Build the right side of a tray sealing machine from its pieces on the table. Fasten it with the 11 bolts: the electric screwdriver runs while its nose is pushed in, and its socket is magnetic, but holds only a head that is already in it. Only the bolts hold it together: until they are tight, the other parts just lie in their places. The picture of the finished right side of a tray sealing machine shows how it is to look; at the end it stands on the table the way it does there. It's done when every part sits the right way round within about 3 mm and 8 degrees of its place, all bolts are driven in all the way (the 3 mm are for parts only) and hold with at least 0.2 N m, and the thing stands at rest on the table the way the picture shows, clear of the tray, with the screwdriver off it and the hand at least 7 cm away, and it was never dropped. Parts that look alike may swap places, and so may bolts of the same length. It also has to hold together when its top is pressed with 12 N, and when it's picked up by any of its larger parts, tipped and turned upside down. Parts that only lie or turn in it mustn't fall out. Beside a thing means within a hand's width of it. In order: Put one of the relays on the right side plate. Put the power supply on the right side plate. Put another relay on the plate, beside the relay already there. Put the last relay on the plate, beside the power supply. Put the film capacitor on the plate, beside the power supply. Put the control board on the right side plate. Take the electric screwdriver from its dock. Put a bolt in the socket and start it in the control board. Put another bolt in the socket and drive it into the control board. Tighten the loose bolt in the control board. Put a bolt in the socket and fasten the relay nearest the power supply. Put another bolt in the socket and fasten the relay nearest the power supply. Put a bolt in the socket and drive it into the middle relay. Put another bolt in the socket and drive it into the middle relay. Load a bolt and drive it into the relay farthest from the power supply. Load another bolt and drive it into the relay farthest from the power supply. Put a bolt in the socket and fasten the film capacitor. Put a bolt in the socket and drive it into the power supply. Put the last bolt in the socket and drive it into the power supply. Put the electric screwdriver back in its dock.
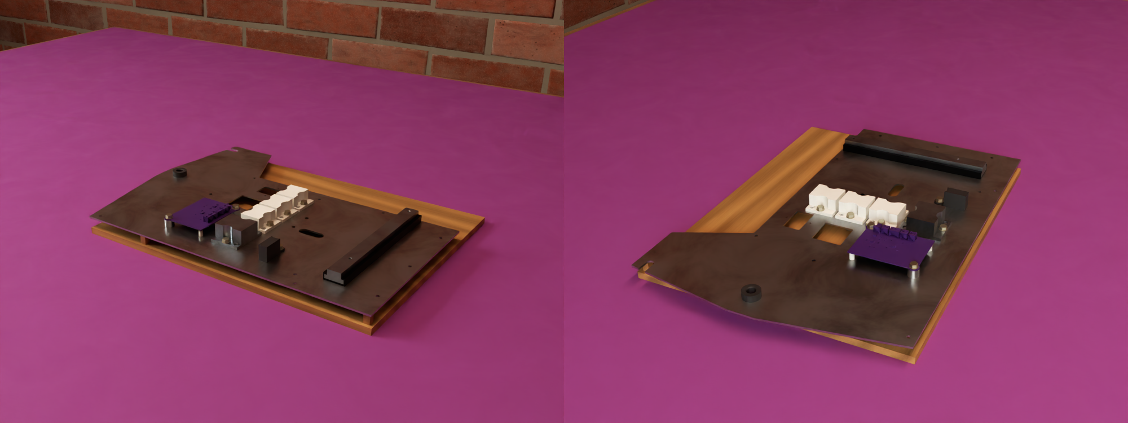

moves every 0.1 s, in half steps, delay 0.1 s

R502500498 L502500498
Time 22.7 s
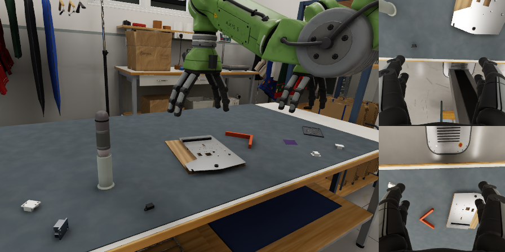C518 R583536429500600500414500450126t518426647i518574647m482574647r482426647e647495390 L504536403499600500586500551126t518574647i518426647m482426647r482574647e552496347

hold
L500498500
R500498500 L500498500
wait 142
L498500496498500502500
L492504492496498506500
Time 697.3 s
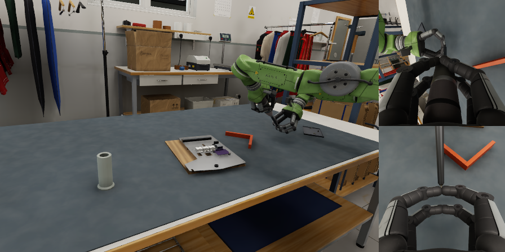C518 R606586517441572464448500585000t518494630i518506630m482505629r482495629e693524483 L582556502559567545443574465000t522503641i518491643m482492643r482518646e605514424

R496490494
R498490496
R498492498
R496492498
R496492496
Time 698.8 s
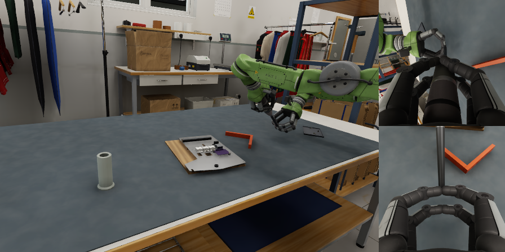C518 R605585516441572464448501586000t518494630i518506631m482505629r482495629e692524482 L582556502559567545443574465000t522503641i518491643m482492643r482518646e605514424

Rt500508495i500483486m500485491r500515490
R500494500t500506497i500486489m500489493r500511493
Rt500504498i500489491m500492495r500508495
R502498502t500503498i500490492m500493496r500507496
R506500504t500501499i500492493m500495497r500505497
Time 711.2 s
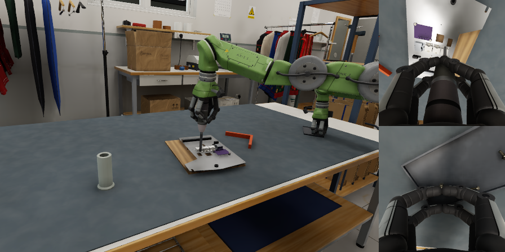C518 R673600546508599492569500572000t518493630i518507630m482506630r482494630e703523484 L511562465500599510415505448000t522503641i518491643m482492643r482518646e580512425

Rt500503499i500494498m500494497r500506497
Rt500504498i500493497
Ri500492496m500493496r500507496
R502504496498500500500t500505497m500492495r500508495
Ri500491495m500491495r500509495
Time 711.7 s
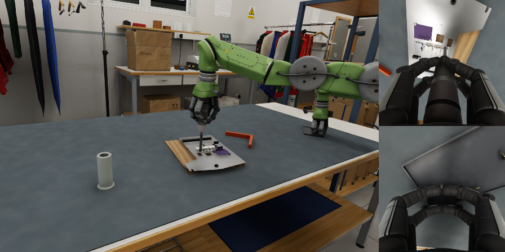C518 R673600546508599492569500572000t518494630i518507630m482506630r482494630e703524484 L511563465500599510415505448000t522503641i518491643m482492643r482518646e580512425

Rt500506497i500490495
R502502496t500506496i500489494m500490494r500511494
R502498496t500507496i500488493m500490494r500511493
R504490496500500500500m500489493r500512492e504506496
R506484498502500504500t500508495i500487492m500488493
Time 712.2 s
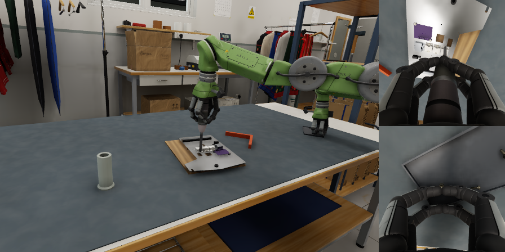C518 R673600546508599492569500572000t518494630i518507630m482506630r482495630e704523484 L511563465500599510415505448000t522502641i518490643m482492643r482518646e580512425

R510486496506500506500t500509494i500486491m500487492r500513491
R514492495508500508500
R516504495506500508500 L504512498
R514512495504500506500
R508514496
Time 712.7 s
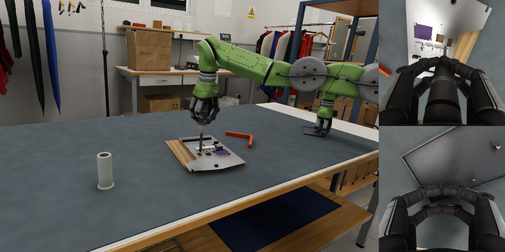C518 R676598545502600497569501572000t518494630i518507630m482505629r482495630e708526478 L512563465500599510415505448000t522503641i518491643m482492643r482518646e580512425

R502514498 L502514498
R500510500
hold
L504514498
hold
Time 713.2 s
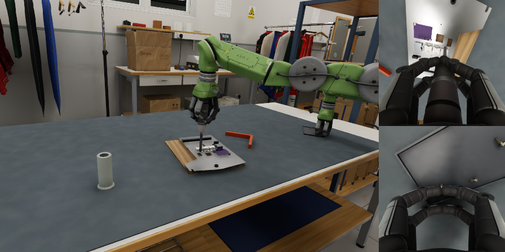C518 R677600545501600498569501572000t518494630i518507630m482505629r482495630e709527477 L511563465500599510415505448000t522503641i518491643m482492643r482518646e580512425

R500504498500500500500
hold
hold
L504512498
L504506498
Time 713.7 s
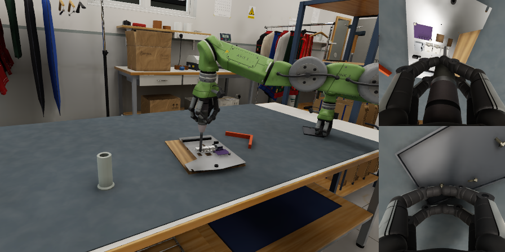C518 R676600545501600498569501572000t518494630i518507630m482505629r482495630e709527477 L512563465500599510415505448000t522503641i518491643m482492643r482518646e580512425

L504496500
L504478500
L504464500
Ri500486492 L502460500
L502472500
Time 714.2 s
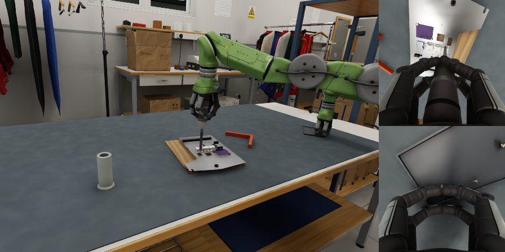C518 R676600545501600498569500572000t518494630i518507630m482505629r482495630e709527477 L511558465500599510415506448000t522503641i518491643m482492643r482518646e580510425

R504504498 L504486498
hold
hold
L502494500
hold
R504502498
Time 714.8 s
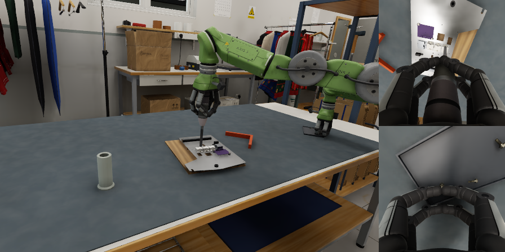C518 R676600545501600498569501572000t518494630i518507630m482505629r482495630e709527477 L511556465501599510415506448000t522503641i518491643m482492643r482518646e580508425

R504500498
R504494498
R504484500
R502478500i500486491
R502476498
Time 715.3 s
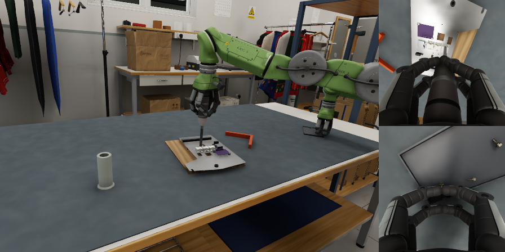C518 R676598545501600498569501572000t518494630i518506631m482505629r482495630e709527477 L511556465501599510415506448000t522503641i518491643m482492643r482518646e580508426

R502480498
R502486500
R502492500
hold
hold
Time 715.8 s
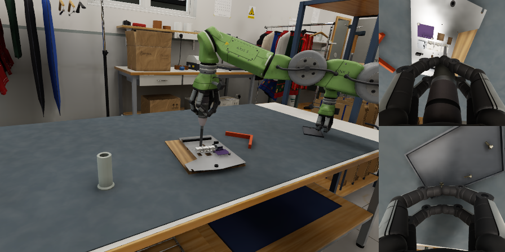C518 R676594545501600498569501572000t518494630i518506631m482505629r482495630e709525477 L511556465501599510415506448000t522503641i518491643m482492643r482518646e580508425

R504500500
hold
hold
hold
hold
Ri500486490
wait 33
R502500498
R502506498
R504512498
R504516498t500508495
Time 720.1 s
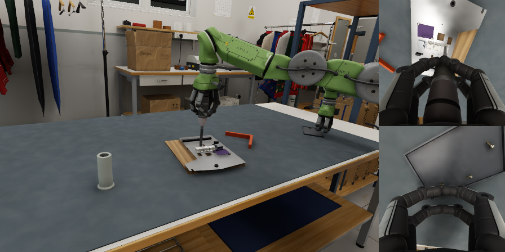C518 R676596545501600498569501572000t518494630i518506631m482505629r482495630e709525477 L511556465501599510415506448000t522503641i518491643m482492643r482518646e580508425

R502516498
R502516498
R502512498
R502506500i500486489
R502502500t500504497i500492495m500493496r500507496
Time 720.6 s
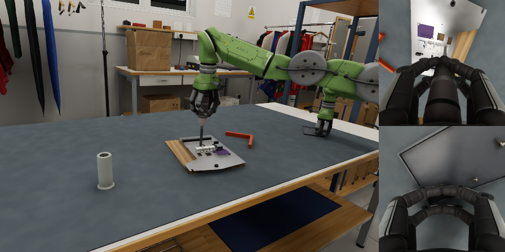C518 R676600545502600498569501572000t518494630i518506631m482505629r482495630e709527477 L511556465501599510415506448000t522503641i518491643m482492643r482518646e580508425

Rt500500501i500499500m500499500r500501500
Rt500499500i500501500m500501500r500499500
Rt500498500i500502500m500501500r500499500
Rt500497499i500503500m500502499r500498499
Rt500497500i500504500m500503500r500497500
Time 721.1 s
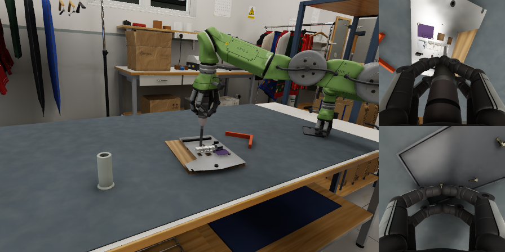C518 R676600545501600498569501572000t518492630i518508631m482507630r482493630e709527477 L511556465501599510415506448000t522503641i518491643m482492643r482518646e580508425

Rr500497500
Rm500502501
Rt500499500m500502501
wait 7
R502500502
R500504502
